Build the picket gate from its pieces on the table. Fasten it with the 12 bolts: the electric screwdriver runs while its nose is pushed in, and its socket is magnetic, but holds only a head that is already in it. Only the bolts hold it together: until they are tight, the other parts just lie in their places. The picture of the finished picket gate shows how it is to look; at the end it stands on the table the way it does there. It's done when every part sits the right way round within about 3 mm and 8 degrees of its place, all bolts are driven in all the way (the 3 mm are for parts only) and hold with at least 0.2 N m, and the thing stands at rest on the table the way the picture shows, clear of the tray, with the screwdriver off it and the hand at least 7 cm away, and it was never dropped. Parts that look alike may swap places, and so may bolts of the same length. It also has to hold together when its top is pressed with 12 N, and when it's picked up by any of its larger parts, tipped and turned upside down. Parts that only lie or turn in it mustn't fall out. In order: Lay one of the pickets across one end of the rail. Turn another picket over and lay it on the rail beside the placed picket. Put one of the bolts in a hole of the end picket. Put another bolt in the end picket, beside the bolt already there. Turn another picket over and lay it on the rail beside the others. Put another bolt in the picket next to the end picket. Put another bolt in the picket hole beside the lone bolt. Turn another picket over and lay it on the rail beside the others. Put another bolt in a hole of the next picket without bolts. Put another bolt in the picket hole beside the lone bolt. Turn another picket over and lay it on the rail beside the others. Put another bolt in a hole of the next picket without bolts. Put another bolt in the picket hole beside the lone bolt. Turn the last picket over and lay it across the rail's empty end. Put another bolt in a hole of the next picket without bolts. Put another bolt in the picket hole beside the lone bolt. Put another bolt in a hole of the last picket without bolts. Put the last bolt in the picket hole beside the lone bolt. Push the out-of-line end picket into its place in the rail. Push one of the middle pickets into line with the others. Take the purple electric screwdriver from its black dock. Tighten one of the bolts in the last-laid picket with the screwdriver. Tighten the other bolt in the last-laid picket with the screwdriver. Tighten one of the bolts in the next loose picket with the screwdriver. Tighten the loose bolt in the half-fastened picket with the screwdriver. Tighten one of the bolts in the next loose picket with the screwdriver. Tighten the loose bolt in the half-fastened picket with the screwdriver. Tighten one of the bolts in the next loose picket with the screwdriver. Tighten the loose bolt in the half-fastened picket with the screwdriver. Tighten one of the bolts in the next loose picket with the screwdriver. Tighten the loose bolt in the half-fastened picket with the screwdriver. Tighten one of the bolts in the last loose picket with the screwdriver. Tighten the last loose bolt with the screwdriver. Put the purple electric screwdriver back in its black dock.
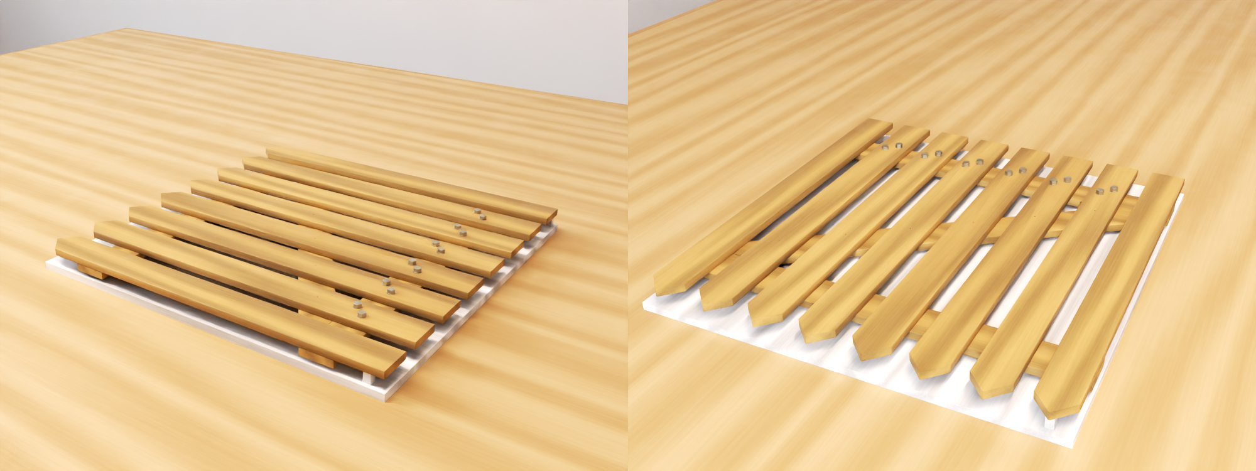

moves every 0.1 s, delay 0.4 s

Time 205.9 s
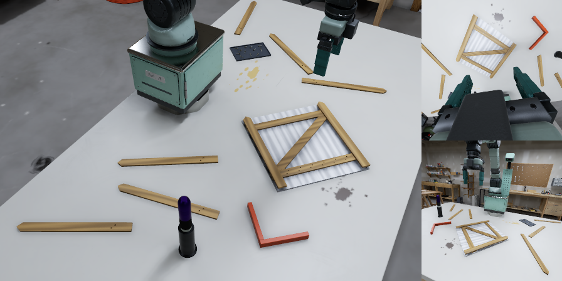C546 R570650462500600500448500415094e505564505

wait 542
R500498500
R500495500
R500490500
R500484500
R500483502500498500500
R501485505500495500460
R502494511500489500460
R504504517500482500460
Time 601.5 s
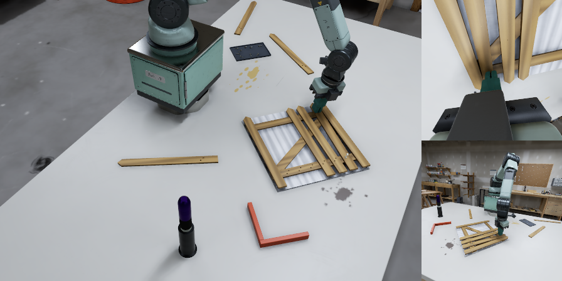C546 R588731510487599508405490471002e552608527

R508505489498501497500
R505503494
R501502497500500499500
hold
R500500500
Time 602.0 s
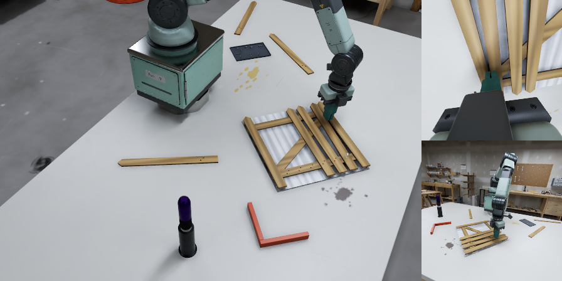C546 R595731499498600502404498473002e552609523

hold
hold
hold
hold
hold
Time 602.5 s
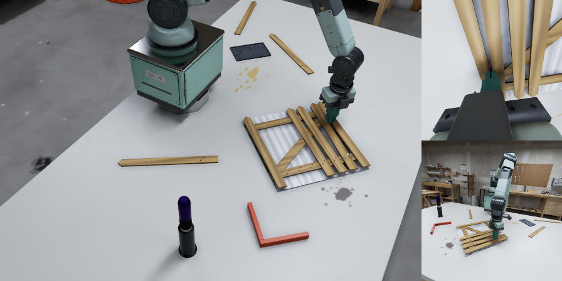C546 R597732497500600502404500474002e552609522

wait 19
R500501500
R500503500
R500504500499501500500
R500505500
R500504501
hold
hold
hold
hold
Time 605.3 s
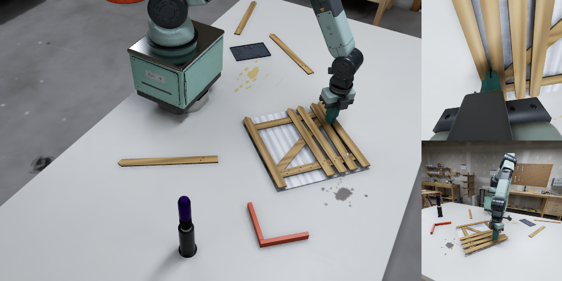C546 R597734497499600501403500475002e553611522

hold
hold
hold
hold
R500500499
hold
R500500499
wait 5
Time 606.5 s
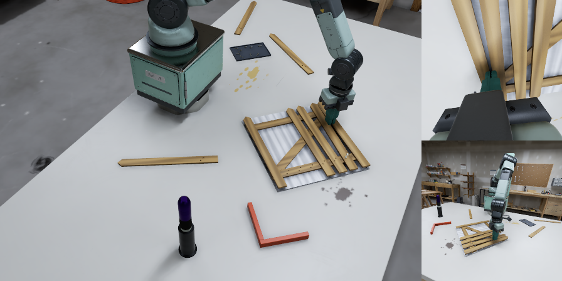C546 R597734497499600501403500474002e553611522

hold
hold
hold
R500500500500500500514
R500500500500500500511
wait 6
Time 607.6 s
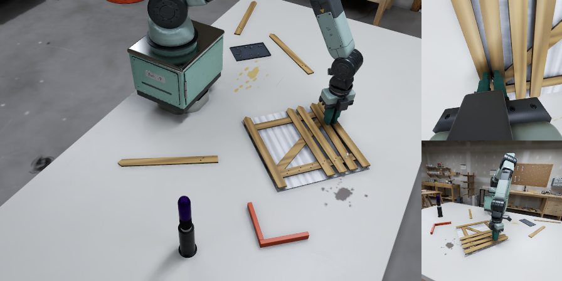C546 R597734497499600501403500474013e553611522

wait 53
R499499502
R499499503
hold
hold
hold
hold
hold
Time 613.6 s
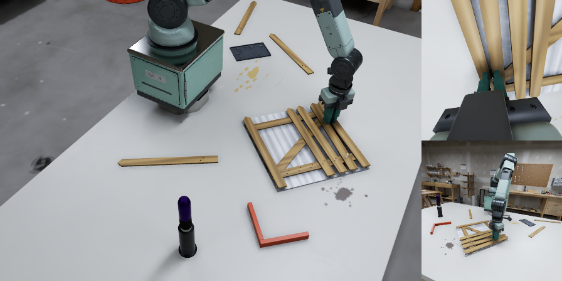C546 R596733498499600501403500474013e553611522

hold
hold
hold
hold
hold
R499501500
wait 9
R501500500
hold
R501500500
hold
hold
hold
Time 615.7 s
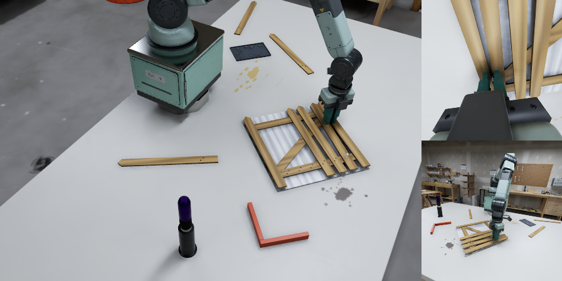C546 R596734498499600501403500474013e553611522

hold
hold
hold
hold
hold
hold
R499500500
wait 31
R500500500500500500497
hold
R500500500500500500508
R500500500500500500497
hold
hold
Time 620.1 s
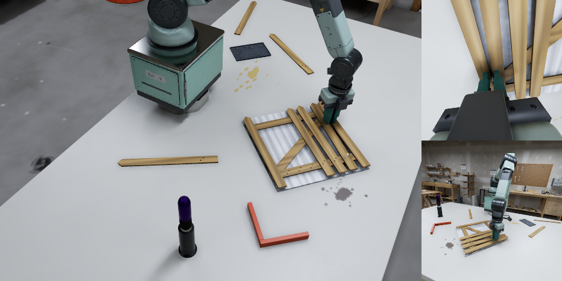C546 R596734498499600501403500474012e553611522

hold
hold
hold
R500500500500500500496
hold
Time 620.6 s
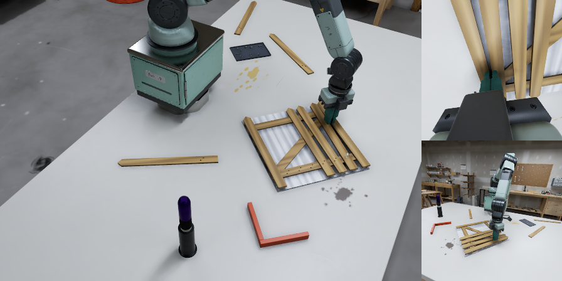C546 R596734498499600501403500474005e553611522

hold
R500500500500500500508
hold
hold
hold
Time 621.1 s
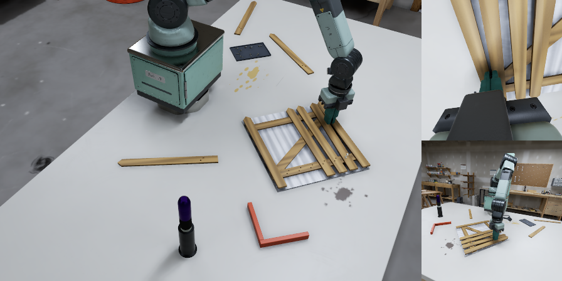C546 R596734498499600501403500474005e553611522

hold
hold
R500500500500500500508
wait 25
R500500500500500500506
R500499500
R500496500
R500493501
R500491501
R500489500
R500488499
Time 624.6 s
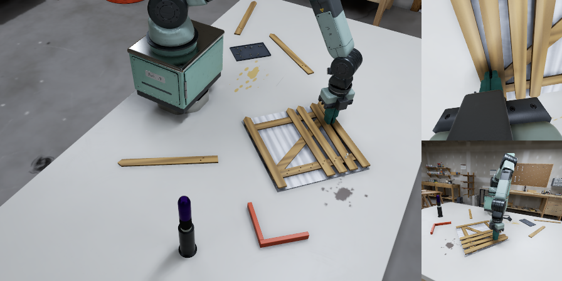C546 R596734498499600501403500474005e553611522

R500488497
R499489492
R498492484
R498494476
R499496468500499500500
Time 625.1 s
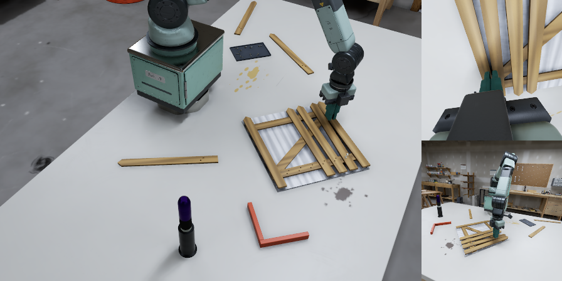C546 R596729498500600501403500474005e552607523

R499497463
R498499460500499500500
R499500459
R499501460
R498502462500499500500
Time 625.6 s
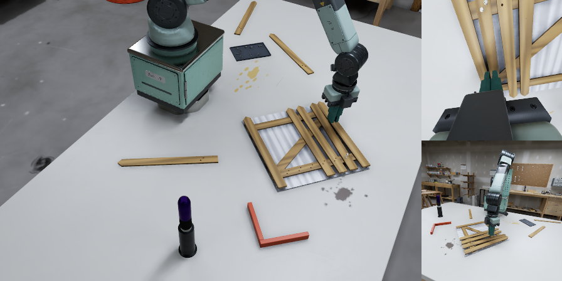C546 R596724488500600501403500474005e550605517

R499503463
R499505467
R499506474
R498507482499500499500
R499507491
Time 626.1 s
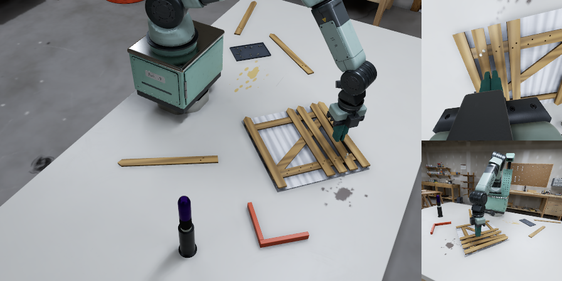C546 R595724467499600501404500473005e549610504

R499506497
hold
R500500500
hold
hold
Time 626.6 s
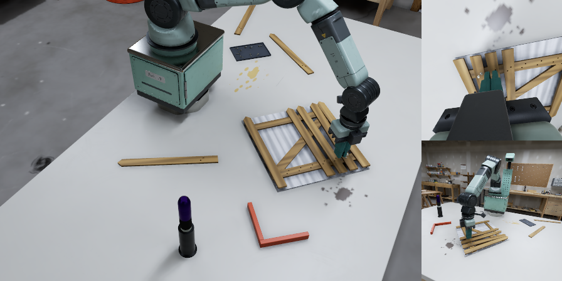C546 R594728455500600501404500472005e548616496

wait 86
R500501500
R500503500
R500504500
R500504500501500500500
R500503500
hold
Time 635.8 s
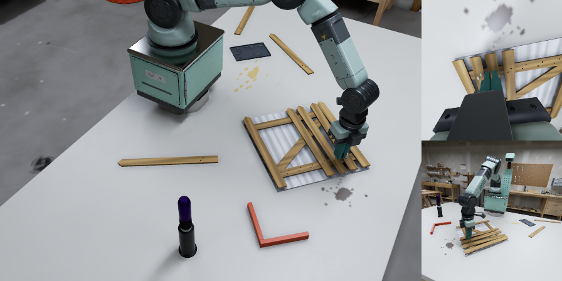C546 R594729455500600500404500472005e548616496

hold
hold
hold
hold
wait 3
R500501500
